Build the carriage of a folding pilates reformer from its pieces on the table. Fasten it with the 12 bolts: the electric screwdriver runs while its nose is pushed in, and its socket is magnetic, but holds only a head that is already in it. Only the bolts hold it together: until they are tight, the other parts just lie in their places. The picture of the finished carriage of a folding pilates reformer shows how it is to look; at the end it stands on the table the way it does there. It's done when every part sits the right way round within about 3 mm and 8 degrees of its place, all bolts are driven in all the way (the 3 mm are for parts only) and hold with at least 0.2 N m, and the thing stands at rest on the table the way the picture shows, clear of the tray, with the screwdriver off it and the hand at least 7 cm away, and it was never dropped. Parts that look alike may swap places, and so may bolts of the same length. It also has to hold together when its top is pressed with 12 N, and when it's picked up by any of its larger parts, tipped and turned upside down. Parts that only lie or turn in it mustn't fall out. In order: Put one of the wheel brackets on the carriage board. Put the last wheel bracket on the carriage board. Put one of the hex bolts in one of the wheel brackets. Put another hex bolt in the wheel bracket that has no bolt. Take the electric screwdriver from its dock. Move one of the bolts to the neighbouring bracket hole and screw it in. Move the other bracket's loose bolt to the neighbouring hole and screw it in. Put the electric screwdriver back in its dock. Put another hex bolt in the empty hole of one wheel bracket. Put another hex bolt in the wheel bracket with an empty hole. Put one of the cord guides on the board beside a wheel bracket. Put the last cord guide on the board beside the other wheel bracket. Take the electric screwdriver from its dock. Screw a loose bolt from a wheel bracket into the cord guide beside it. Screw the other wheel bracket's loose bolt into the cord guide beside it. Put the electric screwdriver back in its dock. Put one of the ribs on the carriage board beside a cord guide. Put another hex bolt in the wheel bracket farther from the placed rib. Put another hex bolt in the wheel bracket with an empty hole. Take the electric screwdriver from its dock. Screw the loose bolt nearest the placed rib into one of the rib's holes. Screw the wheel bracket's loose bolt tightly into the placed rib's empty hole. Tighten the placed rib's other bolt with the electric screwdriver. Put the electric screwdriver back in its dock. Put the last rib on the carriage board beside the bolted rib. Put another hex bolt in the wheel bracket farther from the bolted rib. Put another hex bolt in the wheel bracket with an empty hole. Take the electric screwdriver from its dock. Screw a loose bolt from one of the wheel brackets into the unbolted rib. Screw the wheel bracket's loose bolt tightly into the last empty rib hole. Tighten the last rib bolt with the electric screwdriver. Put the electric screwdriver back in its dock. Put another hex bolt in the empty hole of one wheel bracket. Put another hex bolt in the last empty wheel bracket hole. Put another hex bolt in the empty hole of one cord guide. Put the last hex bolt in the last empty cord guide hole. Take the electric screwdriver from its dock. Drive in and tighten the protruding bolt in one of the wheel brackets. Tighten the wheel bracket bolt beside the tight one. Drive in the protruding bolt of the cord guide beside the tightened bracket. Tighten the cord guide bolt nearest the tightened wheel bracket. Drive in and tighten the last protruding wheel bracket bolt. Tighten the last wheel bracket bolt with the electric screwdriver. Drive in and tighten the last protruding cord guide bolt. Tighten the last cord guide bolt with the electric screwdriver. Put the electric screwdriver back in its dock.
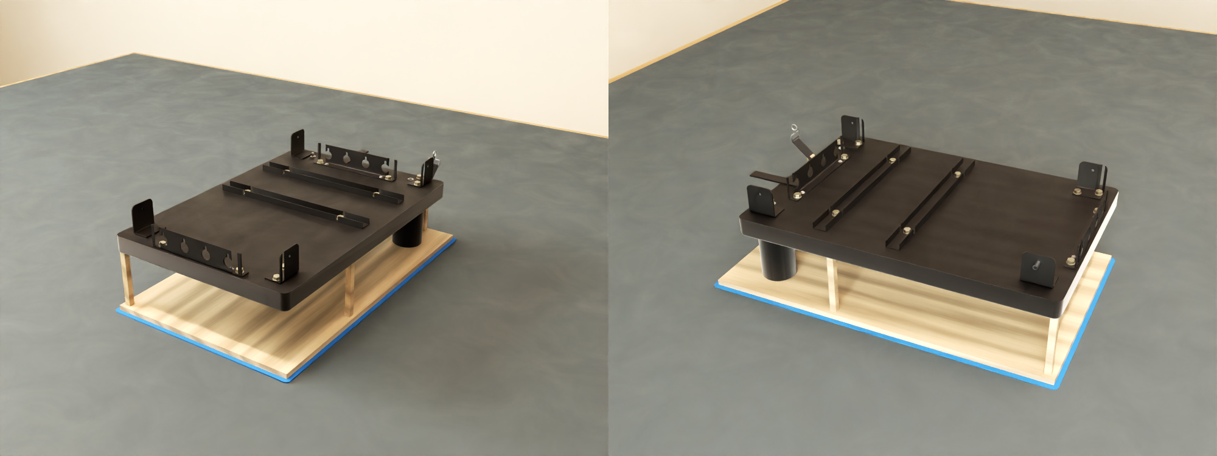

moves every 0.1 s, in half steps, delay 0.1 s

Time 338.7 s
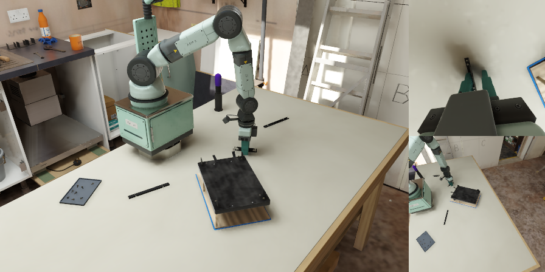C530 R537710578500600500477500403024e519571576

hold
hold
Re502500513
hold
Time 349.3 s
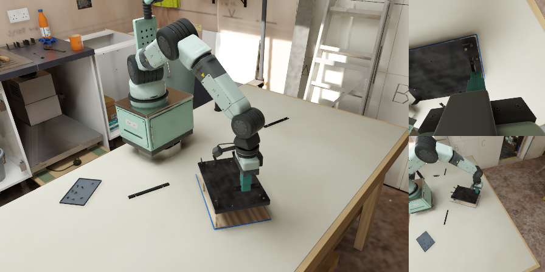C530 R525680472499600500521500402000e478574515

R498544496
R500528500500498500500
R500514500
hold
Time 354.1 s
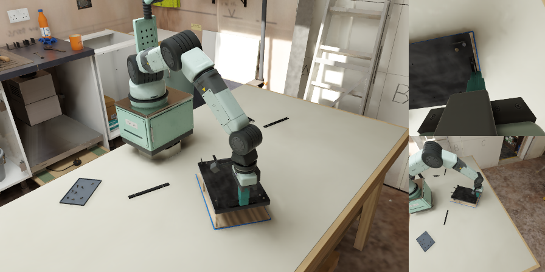C530 R525689471499600500522500402000e481577515

R500504500
R500504500
hold
R500504500
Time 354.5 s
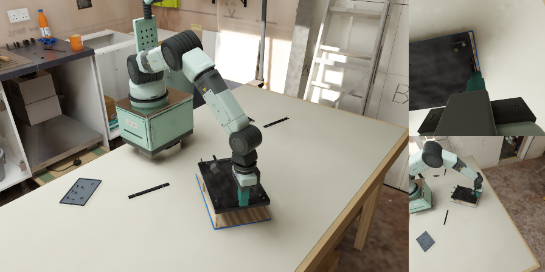C530 R524690471499600499522499402000e481578515

hold
R500502500
R500502500
hold
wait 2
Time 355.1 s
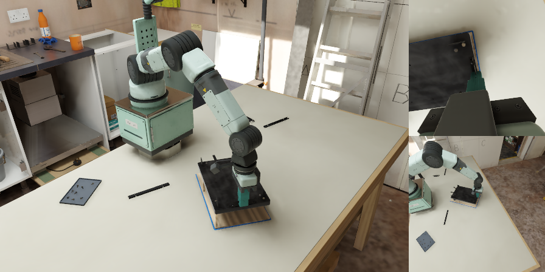C530 R524690471499600499522499402000e481578515

hold
hold
hold
hold
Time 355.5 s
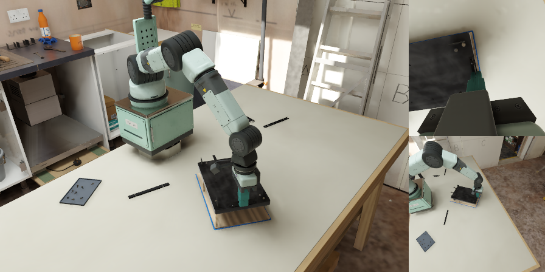C530 R525690471499600499522499402000e481578515

hold
hold
R500504500
hold
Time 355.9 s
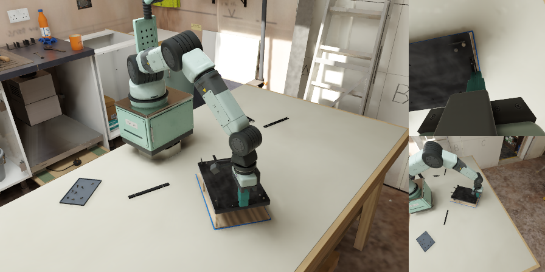C530 R525690471499600499522499402000e481578515

hold
hold
hold
hold
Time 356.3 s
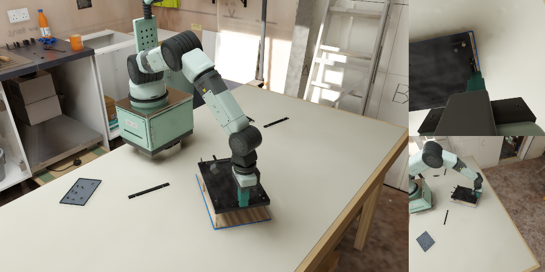C530 R525690471500600499522499402000e481578515

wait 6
R500504500500500500514
R500504500500500500506
hold
hold
hold
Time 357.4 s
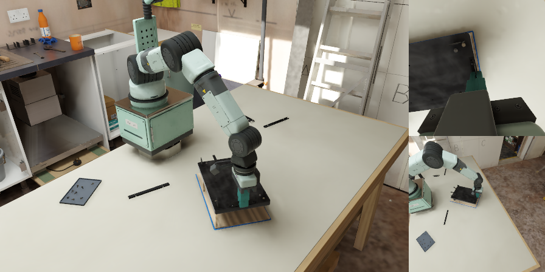C530 R525690471500600499522500402002e481578515

hold
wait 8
R500500500500500500507
hold
hold
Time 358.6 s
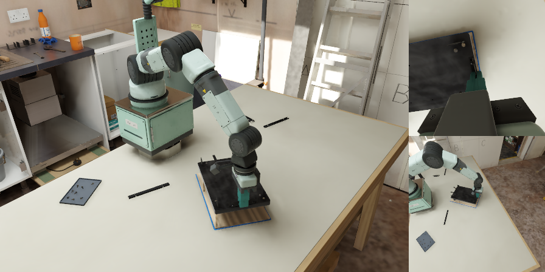C530 R525690471500600499522499402008e481578515

hold
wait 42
R500488500
R500468500
R502452508
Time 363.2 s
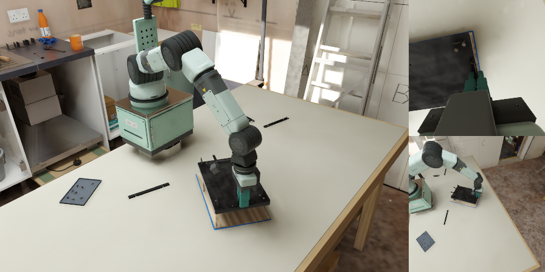C530 R525687471500600499522499402008e480576515

R505446524
R512448551
R520458578
R525472597
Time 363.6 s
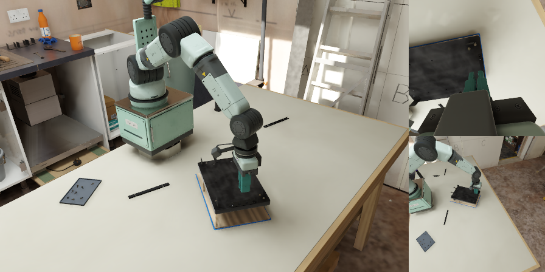C530 R527677481500600499522499402008e480566522

R526480604502500501538
R523486605
R524490608
R522494607
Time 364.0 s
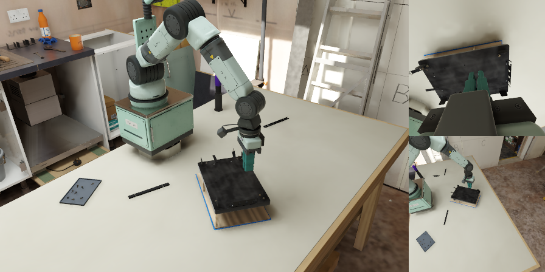C530 R532674503499600499522500402022e484556533

R522496607500500500500
R519498608
R518500609500502500500
R517500608500506500500
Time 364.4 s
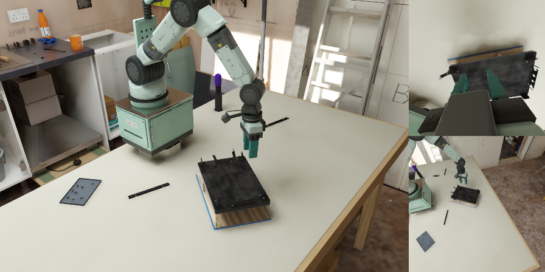C530 R536673526500600499521499402046e489551545

R514502609502510501500
R513502606500514500500
R512504608500518500500
R512504613500524500500
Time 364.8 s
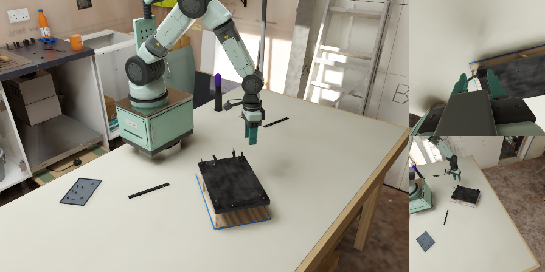C530 R538674549500600499512499401046e494547559

R508504611502526501500
R508504608502528501500
R508506608500530500500
R508508608500530500500
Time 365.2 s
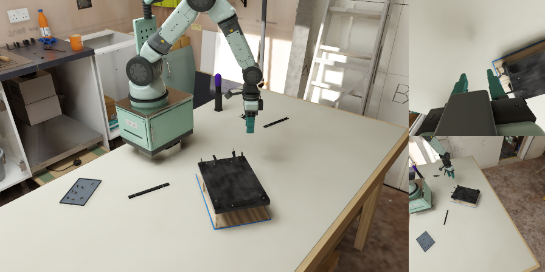C530 R540675572499600499491499400046e498546574

R508508608500532500500
R507510610500534500500
R507510610500534500500
R507512610500534500500
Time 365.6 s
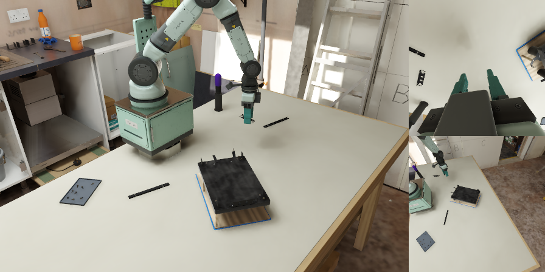C530 R541677598499600499465499406046e501547591

R508514608501532498500
R507516610501532498500
R507516610500532500500
R506518607500532500500
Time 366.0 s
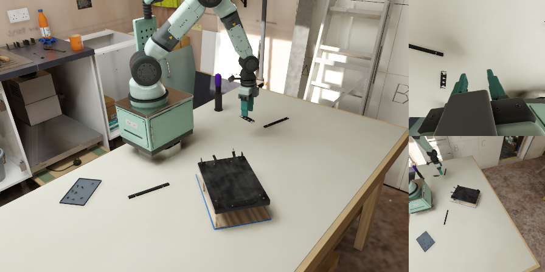C530 R542680620500600500444499417046e502551608

R507520605500530500500
R505524609500528500500
R506528607501528498500
R505534600501524498500
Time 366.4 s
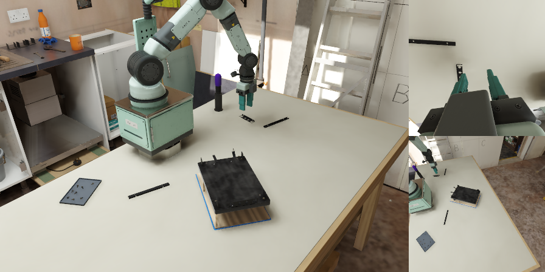C530 R543686643500600500428500431046e501558625

R505538593501520498500
R505540572500516500500
R504542553500512500500
R504540534
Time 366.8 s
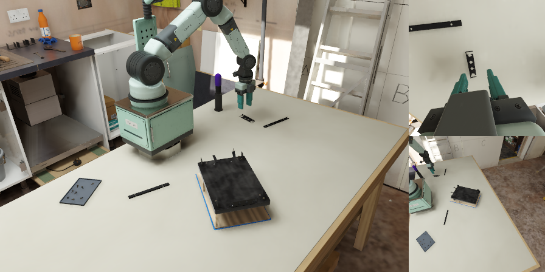C530 R544693656500600499421499438046e501568637

R502534517501504498500
R500522504
R500510500
hold
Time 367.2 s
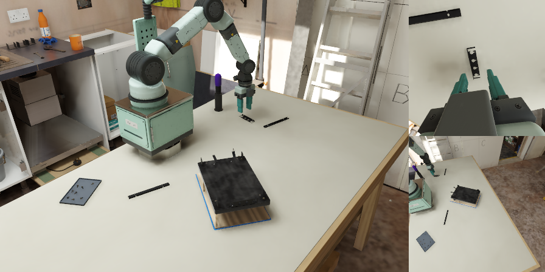C530 R544698658500600500420500440046e502572639

hold
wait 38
R500500500500500500478
R502510497
R504520493500502500500
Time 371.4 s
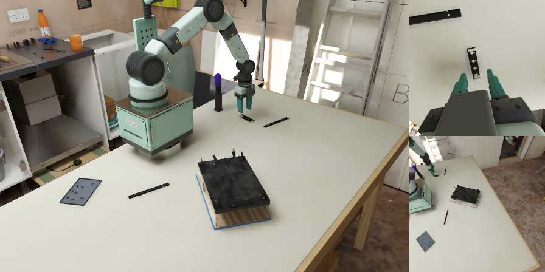C530 R544699658500600500420500440037e503572639

R504530489500504500500
R504534489
R503532490500502500500
R503524495
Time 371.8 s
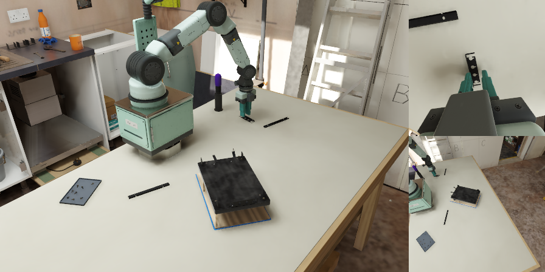C530 R545706656500600500419500441024e506577639

R501516498
R500510500
R502504501
R503504502
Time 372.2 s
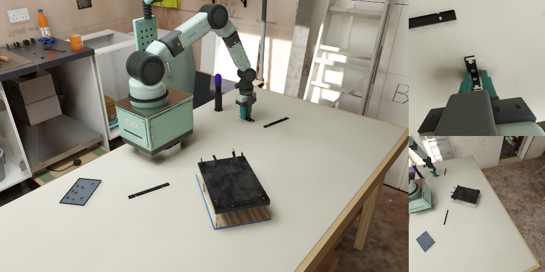C530 R545708656500600500419500442024e506579639

R505504503
R505504503
R503504502
R503504502
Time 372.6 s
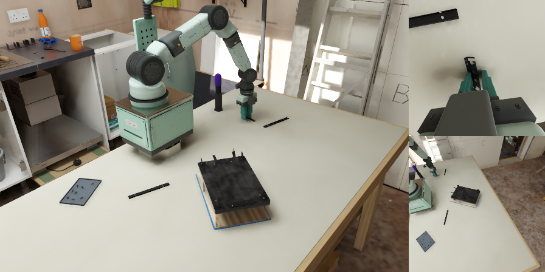C530 R546708656500600500419500442024e507580639

R503504502
R503504502
R503504502
hold
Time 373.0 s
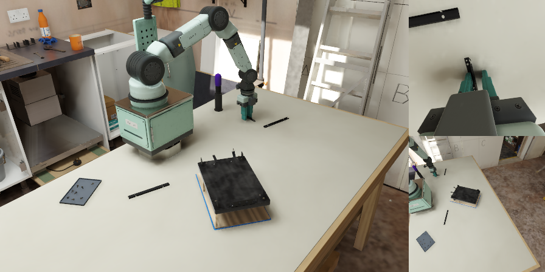C530 R547709657500600500419500442024e507581639

R502502501
hold
hold
hold
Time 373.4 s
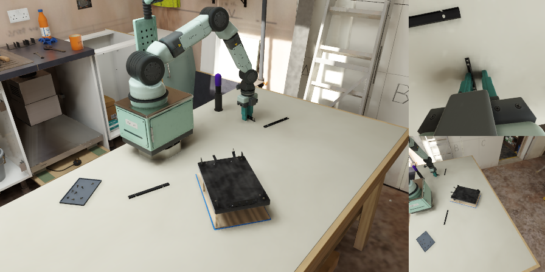C530 R547710657500600500419500442024e507582639

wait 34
R500500500500500500488
R502498504
R509496508
R510496506
R505498503500500500488
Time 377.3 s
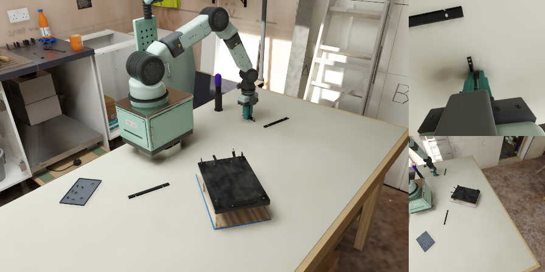C530 R548709658500600500419500442012e507582640

R502500501
hold
hold
hold
hold
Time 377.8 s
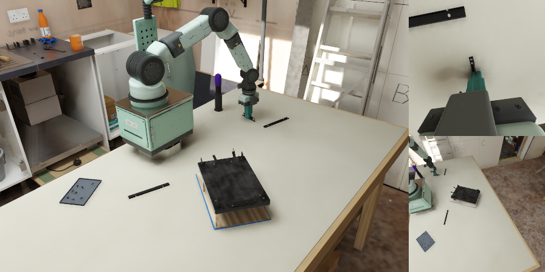C530 R549709658500600500419500442000e507582640

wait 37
R500494500
R498478499500504500500
R499458490500508500500
R495442468500518500500e480448486
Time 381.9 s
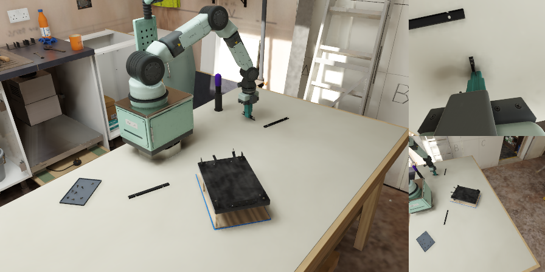C530 R548705657500600500417500444000e506578639

R492436440500528500500
R491440419500538500500
R489450402500546500500
R487460394500552500500
